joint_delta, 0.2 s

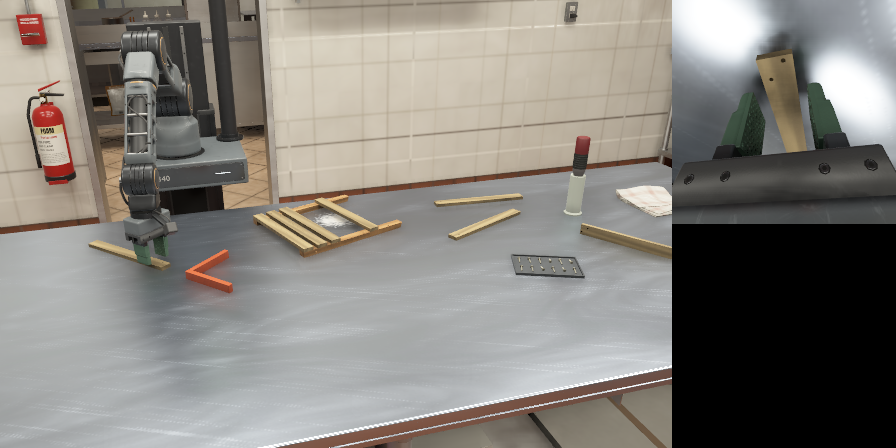R joints 9 52 93 0 36 127, 548 -77 27, 1 0 -100, 69 -72 1, 43. Torso joints 496. Base. Camera 1878 52 638, -89 22 -40, 25 97 -2

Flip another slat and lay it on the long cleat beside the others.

R501514497500489499500 B500500500
